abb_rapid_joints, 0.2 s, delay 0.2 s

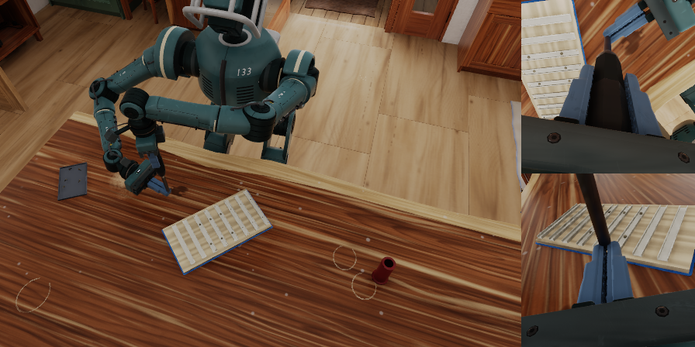R joints 32 57 -54 104 -37 41 -91, 432 -107 84, 17 97 -18, 99 -17 1, 2. L joints 106 -5 -84 69 -77 100 16, 434 -101 253, 1 0 -100, -87 -50 -1, 28. Torso joints 306. Base. Camera 978 407 1072, -57 -20 -80, -32 95 -1
T_ROB_R: MoveAbsJ [32.2,57.4,-53.7,103.7,-36.9,40.7,-90.7], vmax, fine, tool0;
T_ROB_R: g_MoveTo 1.6;
T_ROB_L: MoveAbsJ [105.6,-5.3,-83.7,69.3,-77.2,100.1,16.2], vmax, fine, tool0;
T_ROB_L: g_MoveTo 28.4;
Set_torso [306.1];
Set_base [0.0,0.0,0.0];

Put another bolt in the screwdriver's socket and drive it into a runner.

T_ROB_R: MoveAbsJ [32.4,57.3,-53.8,103.8,-37.1,40.6,-90.4], vmax, fine, tool0;
T_ROB_R: g_MoveTo 7.6;
T_ROB_L: MoveAbsJ [106.2,-4.8,-82.9,69.6,-76.5,100.5,16.3], vmax, fine, tool0;
T_ROB_L: g_MoveTo 0.0;
Set_base [0.0,-0.1,0.0];
